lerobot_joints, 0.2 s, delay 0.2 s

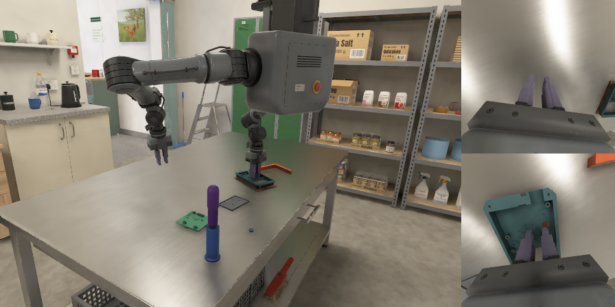R joints 67 20 -116 118 -69 -35 12, 234 -82 31, 0 0 -100, -10 -100 0, 18. L joints 77 76 -100 119 -60 -11 -61, 382 341 142, 13 -16 -98, -17 -98 13, 20. Torso joints 463. Base. Camera -763 881 561, 74 -60 -29, -62 -78 3
{"right_j1.pos": 66.8, "right_j2.pos": 19.9, "right_j3.pos": -115.8, "right_j4.pos": 117.6, "right_j5.pos": -69.4, "right_j6.pos": -34.9, "right_j7.pos": 12.0, "right_grip.pos": 19, "left_j1.pos": 77.3, "left_j2.pos": 76.1, "left_j3.pos": -100.3, "left_j4.pos": 119.3, "left_j5.pos": -59.8, "left_j6.pos": -11.4, "left_j7.pos": -60.5, "left_grip.pos": 21, "t1.pos": 462.8, "forward.pos": 0.0, "left.pos": 0.0, "turn_left.pos": 0.0}

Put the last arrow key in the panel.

{"right_j1.pos": 67.2, "right_j2.pos": 19.8, "right_j3.pos": -115.5, "right_j4.pos": 118.2, "right_j5.pos": -70.1, "right_j6.pos": -34.6, "right_j7.pos": 12.8, "right_grip.pos": 19, "left_j1.pos": 77.3, "left_j2.pos": 76.1, "left_j3.pos": -100.3, "left_j4.pos": 119.3, "left_j5.pos": -59.8, "left_j6.pos": -11.4, "left_j7.pos": -60.5, "left_grip.pos": 21, "t1.pos": 462.8, "forward.pos": 0.0, "left.pos": -0.1, "turn_left.pos": 0.0}
